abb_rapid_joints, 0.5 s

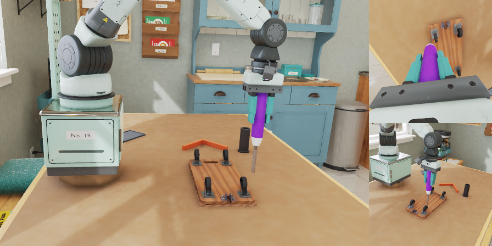R joints 46 41 40 99 -32 52 -80, 473 -191 240, -1 -1 -100, -100 6 1, 32. Camera 144 -1027 453, 14 95 -26, 99 -14 4
MoveAbsJ [46.3,41.1,39.9,98.7,-32.4,52.5,-79.7], vmax, fine, tool0;
g_MoveTo 31.7;

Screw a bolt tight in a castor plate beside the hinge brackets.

MoveAbsJ [47.3,43.4,37.7,101.3,-35.4,47.4,-80.8], vmax, fine, tool0;
g_MoveTo 0.4;
